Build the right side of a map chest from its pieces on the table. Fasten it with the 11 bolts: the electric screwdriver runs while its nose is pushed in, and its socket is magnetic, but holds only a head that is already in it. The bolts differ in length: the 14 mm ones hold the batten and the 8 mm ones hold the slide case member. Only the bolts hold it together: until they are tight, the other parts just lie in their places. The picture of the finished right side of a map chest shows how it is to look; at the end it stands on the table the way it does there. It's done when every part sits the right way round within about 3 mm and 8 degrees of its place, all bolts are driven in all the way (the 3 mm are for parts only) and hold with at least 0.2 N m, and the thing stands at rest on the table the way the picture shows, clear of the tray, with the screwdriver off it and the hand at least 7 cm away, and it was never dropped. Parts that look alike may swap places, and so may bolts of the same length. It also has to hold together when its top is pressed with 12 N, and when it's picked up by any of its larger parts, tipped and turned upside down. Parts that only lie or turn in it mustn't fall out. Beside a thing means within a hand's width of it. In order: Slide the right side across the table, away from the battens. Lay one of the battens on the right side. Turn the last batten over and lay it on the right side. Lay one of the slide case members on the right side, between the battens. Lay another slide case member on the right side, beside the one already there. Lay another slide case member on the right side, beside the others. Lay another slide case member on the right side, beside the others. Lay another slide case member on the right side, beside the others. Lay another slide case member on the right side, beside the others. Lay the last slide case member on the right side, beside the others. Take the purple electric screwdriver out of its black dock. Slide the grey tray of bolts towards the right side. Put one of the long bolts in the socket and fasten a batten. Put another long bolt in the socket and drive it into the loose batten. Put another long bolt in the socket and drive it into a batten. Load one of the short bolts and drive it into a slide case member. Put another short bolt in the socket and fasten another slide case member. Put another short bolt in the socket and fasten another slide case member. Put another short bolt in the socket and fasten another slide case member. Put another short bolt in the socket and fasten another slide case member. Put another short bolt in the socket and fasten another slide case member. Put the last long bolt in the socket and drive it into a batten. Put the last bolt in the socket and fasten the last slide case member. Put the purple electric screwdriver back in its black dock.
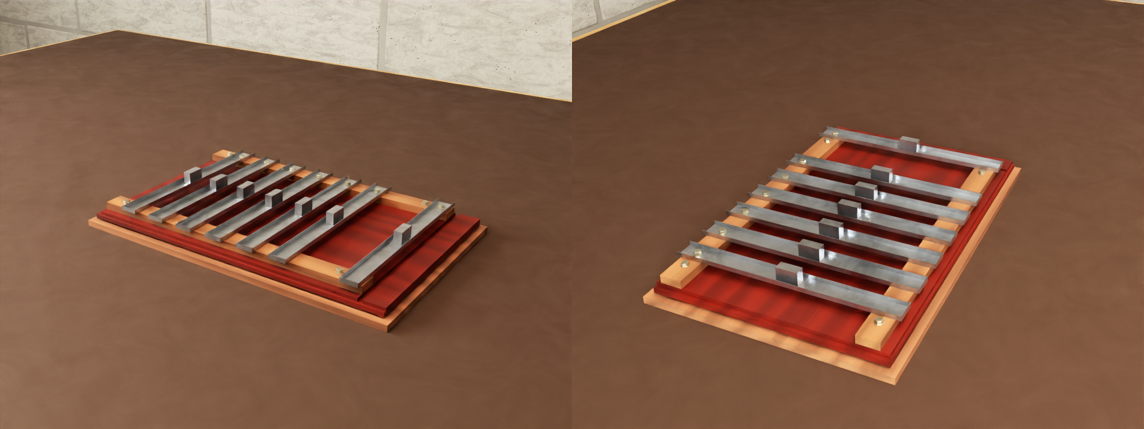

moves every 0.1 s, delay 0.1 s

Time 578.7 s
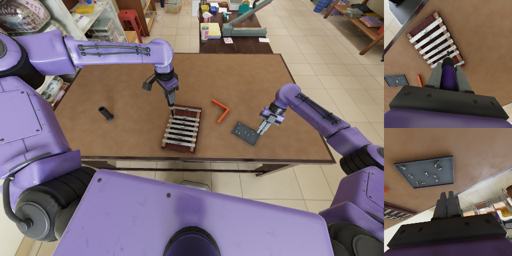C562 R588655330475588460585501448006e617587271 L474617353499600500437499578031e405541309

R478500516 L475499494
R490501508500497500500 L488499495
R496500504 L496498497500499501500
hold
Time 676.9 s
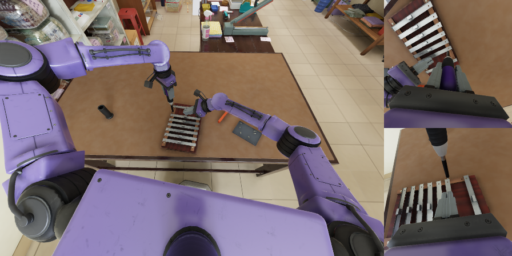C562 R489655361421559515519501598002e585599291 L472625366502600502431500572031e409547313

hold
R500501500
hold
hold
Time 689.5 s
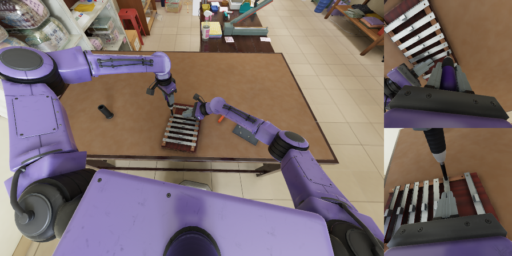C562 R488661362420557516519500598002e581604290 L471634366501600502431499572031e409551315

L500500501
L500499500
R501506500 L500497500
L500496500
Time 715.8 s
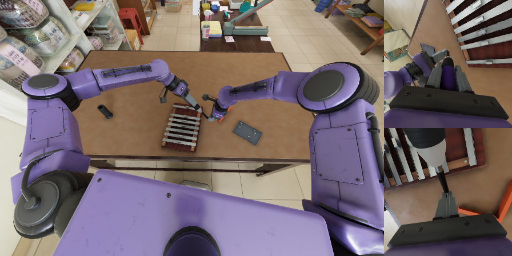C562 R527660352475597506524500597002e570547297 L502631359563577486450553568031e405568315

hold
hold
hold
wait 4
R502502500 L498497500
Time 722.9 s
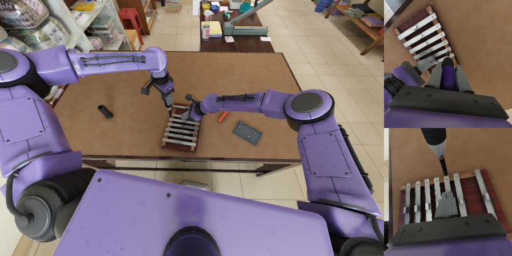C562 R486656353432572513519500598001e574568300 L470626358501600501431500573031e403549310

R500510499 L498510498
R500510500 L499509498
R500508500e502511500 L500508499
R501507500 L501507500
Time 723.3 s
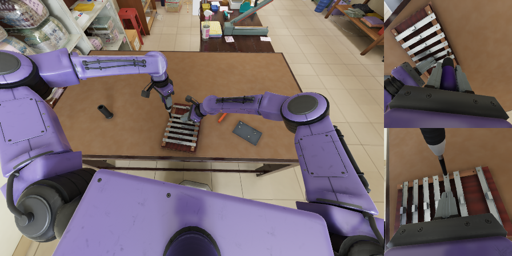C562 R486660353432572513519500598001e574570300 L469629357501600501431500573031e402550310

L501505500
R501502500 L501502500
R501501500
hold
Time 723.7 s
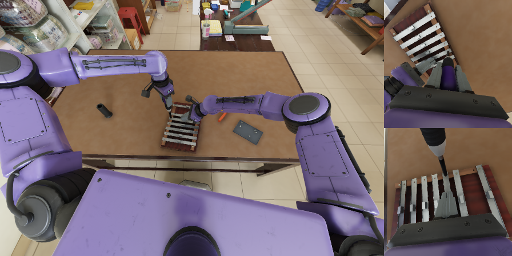C562 R486659353432572513519500598001e574571300 L470628357501600501431500573031e403550310

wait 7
L500498500
L499496500
hold
L500496501
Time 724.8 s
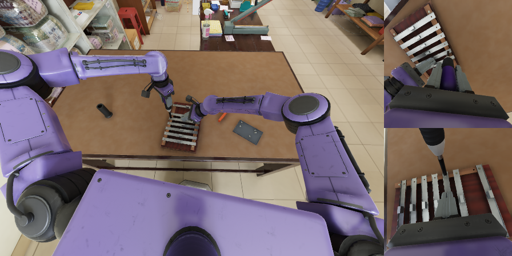C562 R486659353432572513519500598001e575571300 L469628357501600501431500573031e402550310

L500498500
L501500499
L501502499
L500503499
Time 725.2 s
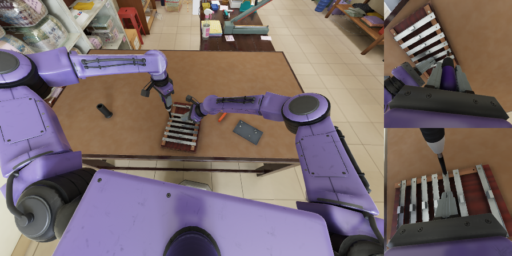C562 R486659354432572513519500598001e575571300 L469628357501600501431500573031e402550310

hold
hold
hold
hold
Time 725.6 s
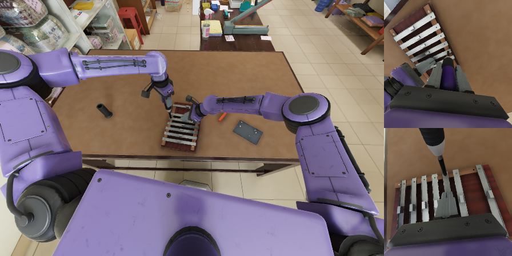C562 R486659353432572513519500598001e575571300 L469629357501600501431500573031e402550310

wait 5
R500501500 L500500500
R500502500 L500502500
R500503500 L500503500
L500503500
L500503500
L501503500
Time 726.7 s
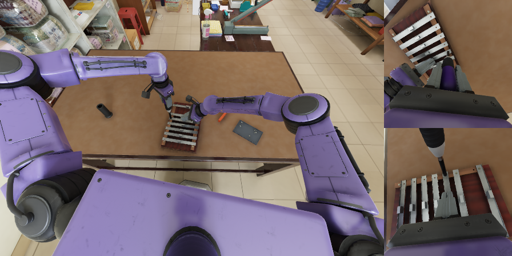C562 R486659354432572513519500598001e575571300 L469630357501600501431500573031e403550310

hold
L500504500500500500500
hold
hold
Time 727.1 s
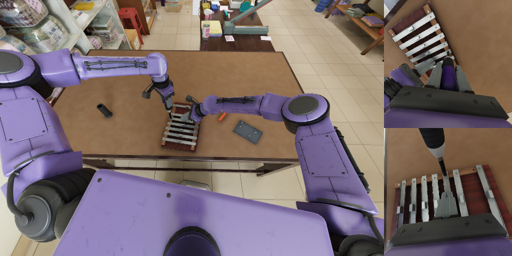C562 R486659354432572513519500598001e575571300 L469630357501600502431499573031e403550311

hold
hold
hold
hold
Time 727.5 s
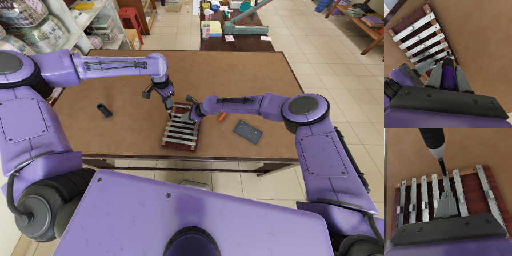C562 R486659354432572513519500598001e575571300 L469630357501600502431499573031e403550311

hold
hold
L500504501
hold
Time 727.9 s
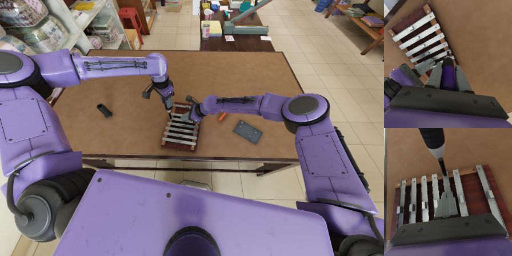C562 R486659354432572513519500598001e575571300 L469630357501600502431499573031e403550311

hold
L499504500
L500504500
hold
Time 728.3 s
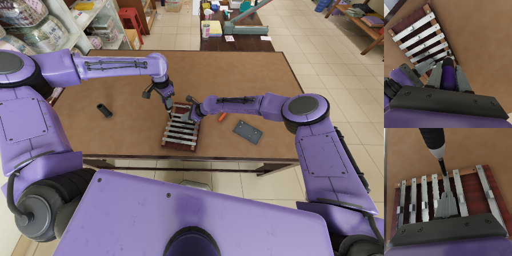C562 R486659354432572513519500598001e575571300 L469630357501600502431500573031e403550311

L500504500
hold
L500504500
hold
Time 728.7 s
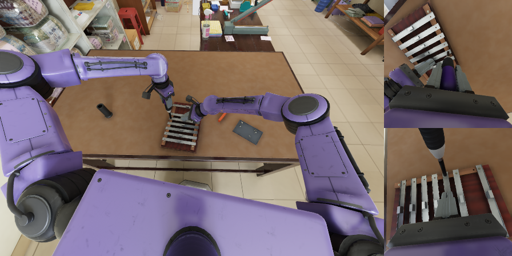C562 R486659354432572513519500598001e575571300 L469630357501600502431499573031e403550311

hold
hold
hold
hold
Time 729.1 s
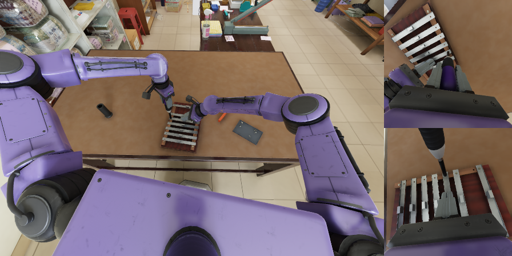C562 R486659354432572513519500598001e575571300 L469630357501600502431499573031e403550311

hold
hold
L500504500
L500504501
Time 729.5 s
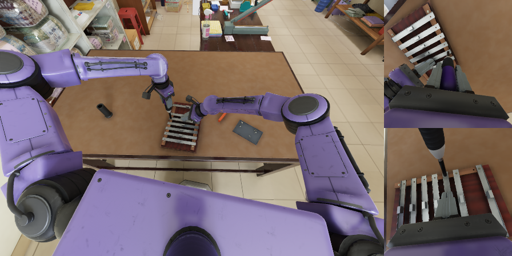C562 R486659354432572513519500598001e575571300 L469630357501600502431499573031e403550311

L500505501
hold
hold
hold
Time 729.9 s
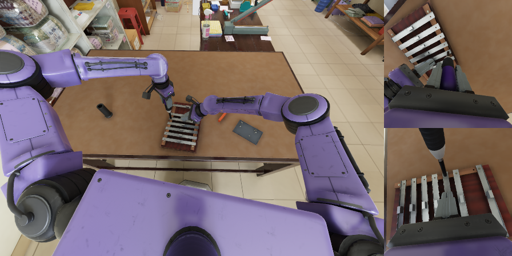C562 R486659354432572513519500598001e575571300 L469631357501600502431499573031e403550311

hold
hold
L500504500
hold
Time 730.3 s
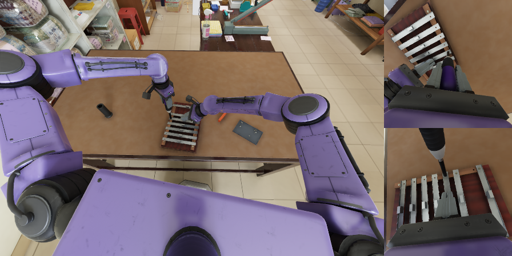C562 R486659354432572513519500598001e575571300 L469631357501600502431499573031e403550311

hold
L500504500
L500505500
hold
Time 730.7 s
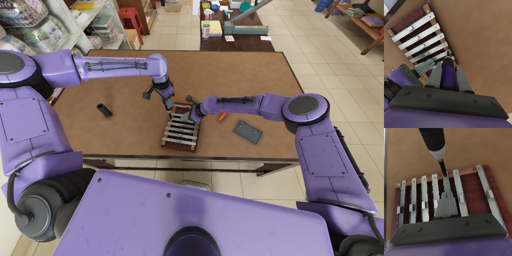C562 R486659354432572513519500598001e575571300 L469631357501600502431499573031e403550311

hold
hold
hold
hold
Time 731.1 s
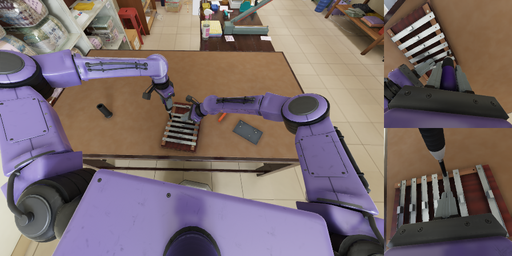C562 R486659354432572513519500598001e575571300 L469631357501600502431499573031e403550311

hold
hold
hold
L500505500
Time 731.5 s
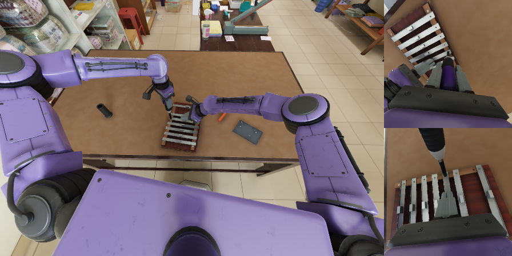C562 R486659354432572513519500598001e575571300 L469631357501600502431499572031e403550311

hold
hold
L500505501
hold
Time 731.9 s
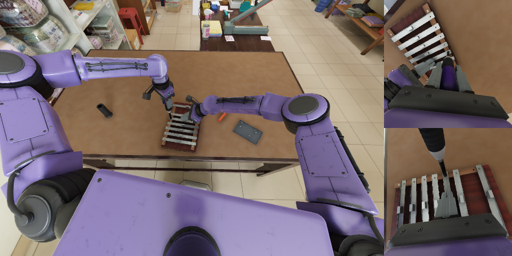C562 R486659354432572513519500598001e575571300 L469631357501600502431499573031e403550311

hold
hold
hold
hold
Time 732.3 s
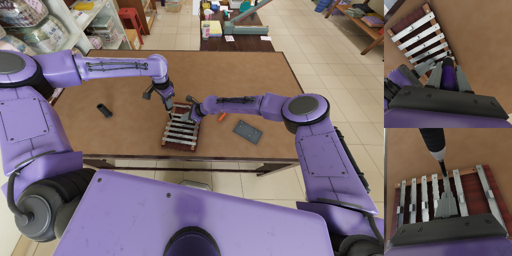C562 R486659354432572513519500598001e575571300 L469631357501600502431499573031e403551311

hold
hold
hold
hold
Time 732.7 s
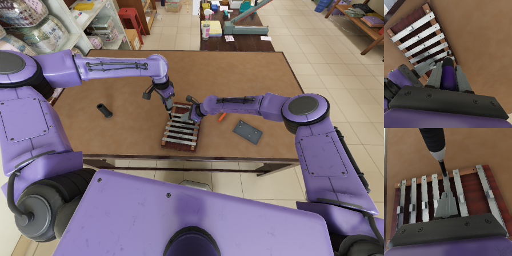C562 R486659354432572513519500598001e575571300 L469631357501600502431499573031e403551311

L500504500
R500504500 L500502500
R500505501 L500500500
L499498500
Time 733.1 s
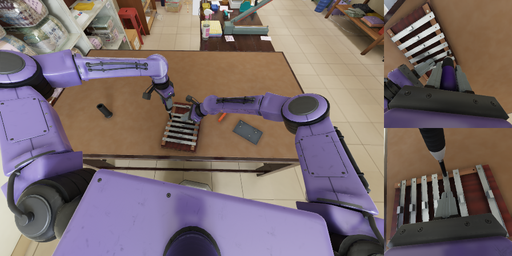C562 R486659354432572513519500598001e575571300 L469631357501600502431499573031e403550311

L499497500
L499496501
L500493501
R500505501500500500500 L501489501
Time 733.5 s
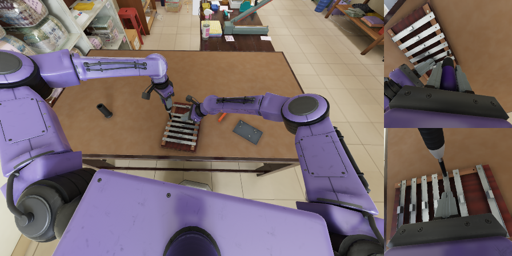C562 R486659354432572513519500598001e575572300 L469630357501600502431499573031e402550310

L501488500
hold
hold
L500499501
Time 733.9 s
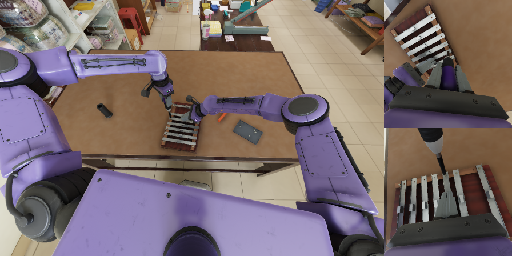C562 R486659354431572513519500598001e575572300 L469627357501600502431499573031e403549310

hold
L500499501
hold
hold
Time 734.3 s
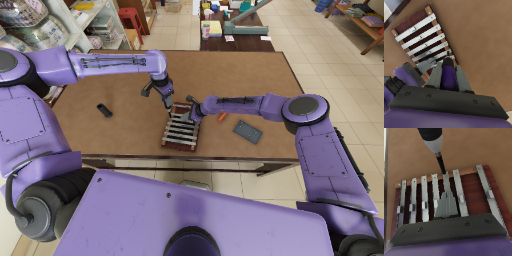C562 R486659354431572513519500598001e575572300 L469627357501600502431500573031e403548310

hold
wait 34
R500504501 L500498501
R500501501 L500491501e498500498
R500497501 L499485501
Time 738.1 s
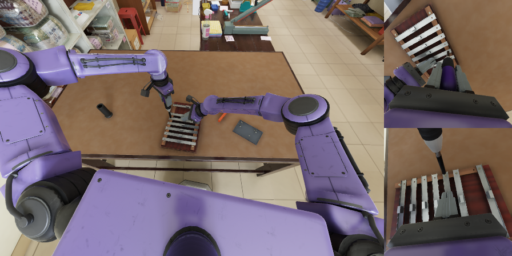C562 R486659354431572513519500598001e575572300 L469627357501600502431500573031e403548310

R500490501501499499500 L499486501
R502483500503497498500
R506478498507492497500 L500496499
R511479496511487495500
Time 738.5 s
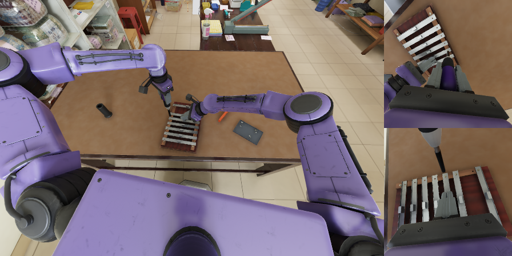C562 R487656354432572513518500598001e575569300 L469623357501600501431500573031e402547308

R518485495517479492500
R523491493522472490509
R529497492526465488500
R531501492527462487500
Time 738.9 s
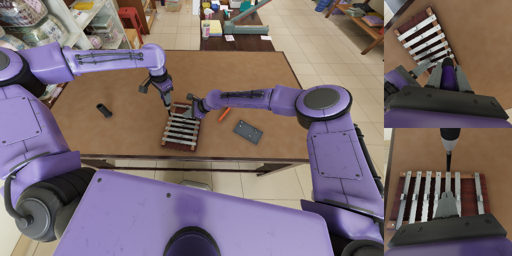C562 R491651352435575512498483598007e579563299 L469622357501600501431500573031e402547309

R532503492527460487500e521500494
R531504492527459487500
R531505491526458488500
R532504490525458488500
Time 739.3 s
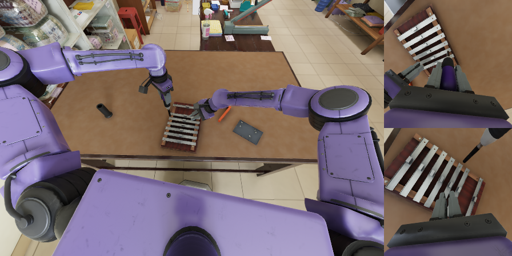C562 R501652350442581509454458578010e585562297 L469623357501600502431500573031e402547309

R532503489524457488500
R532501489523456489500e522503490
R532501490522455489500
R533502490521455489500
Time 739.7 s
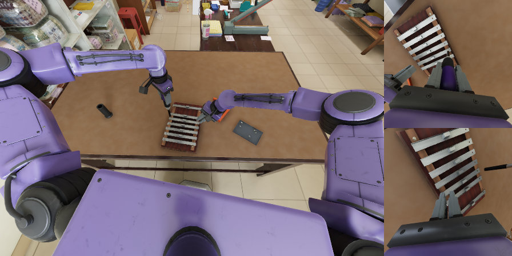C562 R512653347449586506420450534010e592562294 L469623357501600501431500573031e402547309

R532502491520455490500
R531503491519454490500e518507490
R530503491518454491500
R531503491517453491500
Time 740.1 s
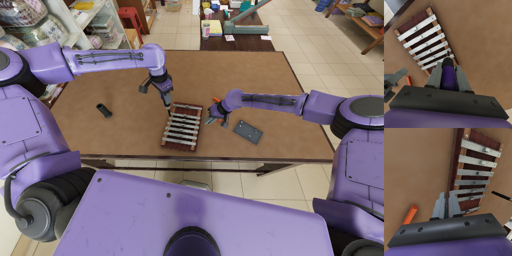C562 R522653344457590503411459479010e599563290 L469622357501600501431500573031e402547308

R531502491516453492500
R531500491515452492500e516506490
R531500490514452492500 Le500498501
R532500491513451492500
